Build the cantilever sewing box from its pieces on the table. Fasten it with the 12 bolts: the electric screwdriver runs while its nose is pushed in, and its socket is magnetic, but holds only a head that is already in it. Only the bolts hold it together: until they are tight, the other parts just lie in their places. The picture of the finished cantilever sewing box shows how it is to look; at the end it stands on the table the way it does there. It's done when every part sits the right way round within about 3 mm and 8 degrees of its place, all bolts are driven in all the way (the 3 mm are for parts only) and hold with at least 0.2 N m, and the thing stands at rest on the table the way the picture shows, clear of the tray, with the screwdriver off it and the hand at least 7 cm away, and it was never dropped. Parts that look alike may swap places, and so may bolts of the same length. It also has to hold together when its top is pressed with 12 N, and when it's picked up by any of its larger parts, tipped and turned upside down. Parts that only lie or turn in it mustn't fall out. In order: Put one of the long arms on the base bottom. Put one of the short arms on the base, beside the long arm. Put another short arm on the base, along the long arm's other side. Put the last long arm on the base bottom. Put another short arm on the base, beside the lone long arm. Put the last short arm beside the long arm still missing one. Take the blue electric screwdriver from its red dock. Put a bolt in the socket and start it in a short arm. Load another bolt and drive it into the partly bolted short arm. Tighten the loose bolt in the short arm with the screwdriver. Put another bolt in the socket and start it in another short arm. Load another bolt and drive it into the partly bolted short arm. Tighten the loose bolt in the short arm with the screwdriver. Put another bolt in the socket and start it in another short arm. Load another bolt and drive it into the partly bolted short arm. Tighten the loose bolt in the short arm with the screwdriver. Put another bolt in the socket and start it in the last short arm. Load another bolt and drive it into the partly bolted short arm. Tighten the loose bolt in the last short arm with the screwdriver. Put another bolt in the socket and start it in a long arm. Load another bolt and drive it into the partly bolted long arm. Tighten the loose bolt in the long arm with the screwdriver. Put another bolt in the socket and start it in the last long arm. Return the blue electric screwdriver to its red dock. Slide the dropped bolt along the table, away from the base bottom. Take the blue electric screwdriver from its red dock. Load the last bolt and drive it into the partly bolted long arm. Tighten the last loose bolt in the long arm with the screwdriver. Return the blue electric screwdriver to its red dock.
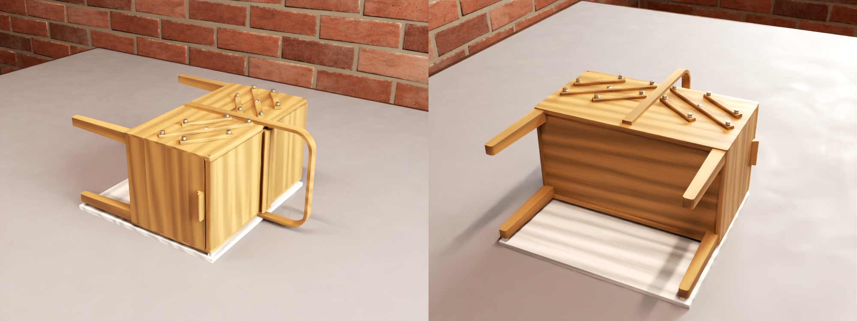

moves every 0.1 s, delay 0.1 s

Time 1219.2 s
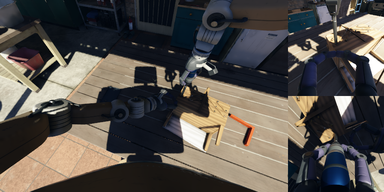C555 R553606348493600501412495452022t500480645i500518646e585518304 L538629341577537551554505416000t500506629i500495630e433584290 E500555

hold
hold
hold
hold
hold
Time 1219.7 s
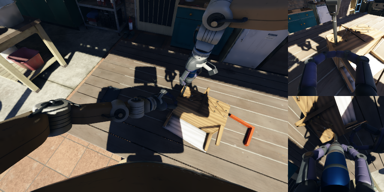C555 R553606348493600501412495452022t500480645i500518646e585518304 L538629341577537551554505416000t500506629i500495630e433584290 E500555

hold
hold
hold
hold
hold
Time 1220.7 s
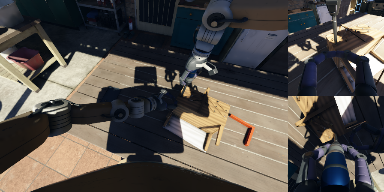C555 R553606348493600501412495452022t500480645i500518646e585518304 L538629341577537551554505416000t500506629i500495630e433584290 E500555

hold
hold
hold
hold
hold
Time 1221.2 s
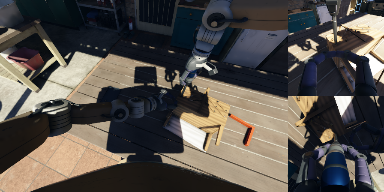C555 R553606348493600501412495452022t500480645i500518646e585518304 L538629341577537551554505416000t500506629i500495630e433584290 E500555

hold
hold
hold
hold
hold
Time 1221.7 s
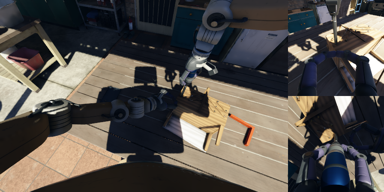C555 R553606348493600501412495452022t500480645i500518646e585518304 L538629341577537551554505416000t500506629i500495630e433584290 E500555

hold
hold
hold
hold
hold
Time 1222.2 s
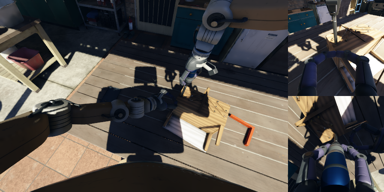C555 R553606348493600501412495452022t500480645i500518646e585518304 L538629341577537551554505416000t500506629i500495630e433584290 E500555

hold
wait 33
R499497499 L496497497
R499493498 L490494494
R499487498 L481490490
R499481498 L472485485
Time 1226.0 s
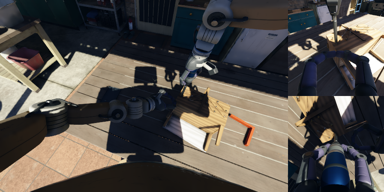C555 R553605348493600501413494452022t500479645i500518646e584517304 L536628340577537552554505416000t500506629i500495630e431584289 E500555

R499479498 L463485484500500502500e460490502
R499475499 L456487487499501506500
R499474500e491484496 L453491492497502509500
R500472500 L451495497496502511500
R500474499e491482494 L451498499496502512500
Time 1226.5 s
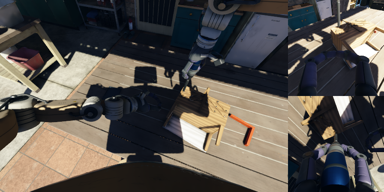C555 R553594349493600501413494452022t500479645i500518646e584511302 L515622334574545550552508415000t500506629i500495630e410578290 E500555

R500478498 L450498499496502512500
R501485498 L451497499496502512500e470469501
R501492498 L451497499496502513500
L452498499495503513500
L452498498495503513500t500500499i500501499
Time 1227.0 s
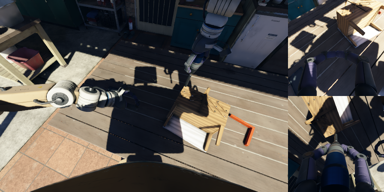C555 R554586349493600501413494452022t500479645i500518646e583504299 L487622334563565543546513412000t500506629i500495630e391561289 E500555

L451498498495502513500t500503500i500497500
L452498498495502513500t500504501i500496501e484473496
L452498499495503513500t500504501i500495501
L452498499495503512500
L451499498494503512500
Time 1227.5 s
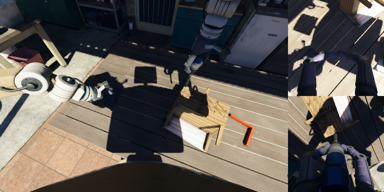C555 R554587349493600501413494452022t500479645i500518646e583505300 L461622333549580535539516409004t500510630i500490631e381549285 E500555

L450499498494503513500
L449498499494503513500t500501500
L450498499494503513500e494482496
L451498500494503512500
L451499500495503512500
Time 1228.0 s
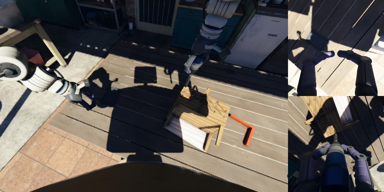C555 R554587349493600501413495452022t500479645i500518646e583505300 L435622333533591525531515406005t500511630i500490631e376541281 E500555

L451499499494503512500i500499500
L450499499494503513500
L451499499494503513500
L451499499494503512500
L453498499494503512500t500501500e505490506
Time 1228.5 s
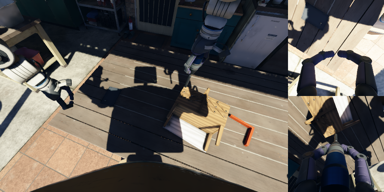C555 R554587349493600501413495452022t500479645i500518646e583505300 L412622332516598515523511403006t500512630i500489631e375538279 E500555

Re495502500 L456498498494503511500e507487508
L463497499495502510500e508487509
L473497500497502508500e508487509
L484499499498501505500
L494498500
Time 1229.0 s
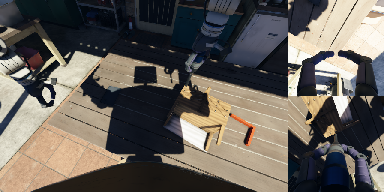C555 R554585349493600501413495452022t500479645i500518646e583504299 L392621332501600506517506402007t500512630i500489631e376531281 E500555

hold
hold
L501498498
B500500499
B499502492
B498504478
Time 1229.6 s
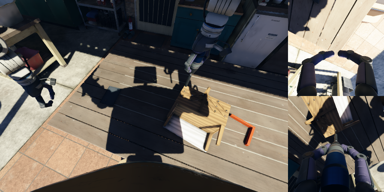C555 R554586349493600501413495452022t500479645i500518646e583504299 L391621332500600506518506402007t500512630i500489631e376530281 E500555

B496507462
B494510448
B493513437
B493514432
B493515427
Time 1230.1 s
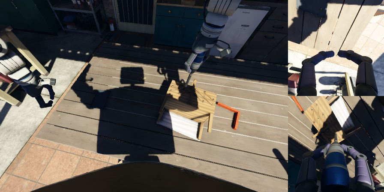C555 R554586349493600501413495452022t500479645i500518646e583504299 L391621332500600506517506402007t500512630i500489631e376530282 E500555

B493514429
B493513433
B494511443
B495509454
B497506468
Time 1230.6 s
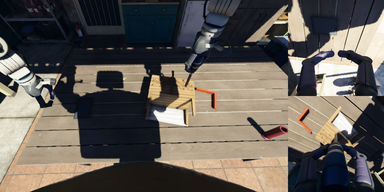C555 R554586349493600501413494452022t500479645i500518646e582504301 L391621332500600506518506402007t500512630i500489631e376530280 E500555

B499503486
hold
hold
hold
hold
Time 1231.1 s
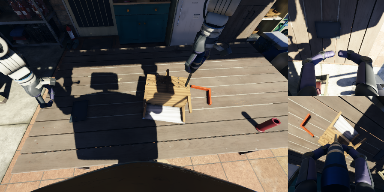C555 R554586349493600501413495452022t500479645i500518646e583504299 L391621332500600506517506402007t500512630i500489631e377530282 E500555

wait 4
R501498498
hold
L501502499
L501509499
L501519499
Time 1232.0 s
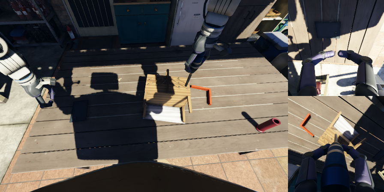C555 R554586349493600501413495452022t500479645i500518646e583504299 L391621332500600506518506402007t500512630i500489631e377531282 E500555

L502530499
L503538499
L503541499
L503543499
L502544499
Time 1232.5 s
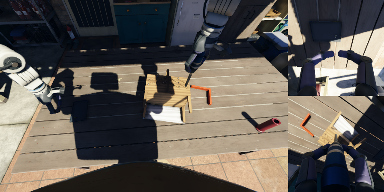C555 R554586349493600501413495452022t500479645i500518646e583504299 L391638332500600505518505402007t500512630i500489631e380540285 E500555

L502543499
L502538499e516524509
L502531498
L502521499
L501512499
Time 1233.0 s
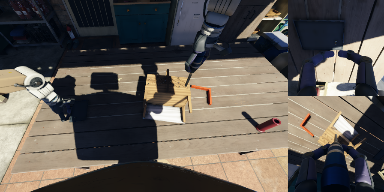C555 R554585349493600501413495452022t500479645i500518646e583504299 L392661332500600505518505402007t500512630i500489631e387554289 E500555

L501504499
hold
hold
hold
hold
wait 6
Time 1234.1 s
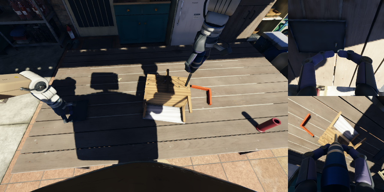C555 R554585349493600501413495452022t500479645i500518646e583504299 L392663333500600506518506402007t500512630i500489631e388555289 E500555

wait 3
L502500499500501498500
L503506499499504494500
L504511500498506490500
L505512500498506488500
L505509500499505490500
hold
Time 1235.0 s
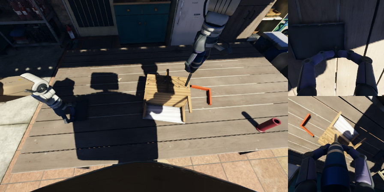C555 R554585349493600501413495452022t500479645i500518646e583504299 L394669333515599502510500401007t500512630i500489631e393561290 E500555

L502499499500501498500
hold
hold
hold
L501499498
L501500497
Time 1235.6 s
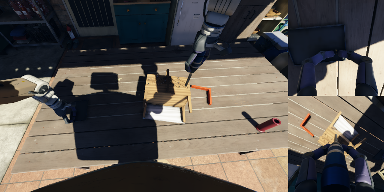C555 R554585349493600501413495452022t500479645i500518646e583504299 L395670333518598502509500400007t500512630i500489631e394562291 E500555

L501500497
L501500498
L502501498
L502501498500500501500
L501497498500500500500i500499500
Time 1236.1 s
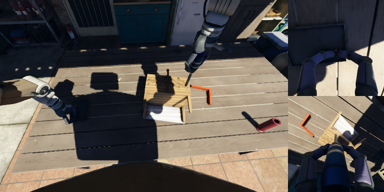C555 R554585349493600501413495452022t500479645i500518646e583504299 L395671333518598502509500400007t500512630i500489630e395563291 E500555

L501497498500500500500
hold
hold
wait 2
Lt500495500i500504500
Li500505500
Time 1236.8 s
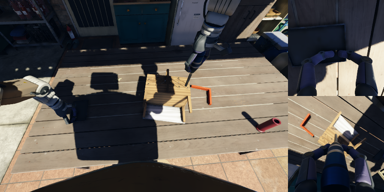C555 R554585349493600501413495452022t500479645i500518646e583504299 L395671333518598501509500400006t500512630i500489630e395563291 E500555

Lt500495500
Lt500496500i500505500
Lt500500499i500502499
Lt500498498i500505497
hold
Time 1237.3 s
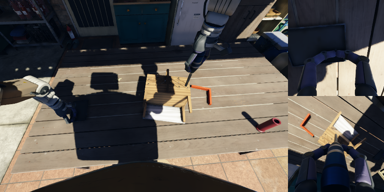C555 R554585349493600501413495452022t500479645i500518646e583504299 L395671333518598501509500400000t500507630i500493631e395563291 E500555

Lt500497498
hold
hold
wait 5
R497498497 L502494498
R490498494 L501489497
